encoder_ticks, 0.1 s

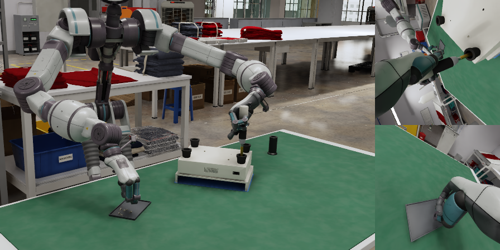R joints 76 35 -66 67 47 -48 34, 915 -243 33, 0 7 -100, 100 4 0, 0, tips 25 50 133, 28 66 135, 9 55 85. L joints 88 42 -69 68 123 -47 -144, 952 208 252, 84 -31 -45, 43 88 20, 0, tips 84 -118 98, 31 -52 101, 7 -52 91. Torso joints 499. Base. Camera 2296 -790 715, -84 47 -26, 48 88 3
2917,2446,1297,2808,2584,1504,2437,0,25,50,133,28,66,135,9,55,85,3047,2529,1264,2819,3452,1514,410,0,84,-118,98,31,-52,101,7,-52,91,499,0,0,2048

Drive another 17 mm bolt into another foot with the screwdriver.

2918,2445,1297,2806,2585,1505,2435,1,24,51,133,28,65,134,9,55,85,3042,2526,1268,2814,3454,1517,400,0,83,-118,98,31,-53,95,7,-54,85,499,0,0,2048
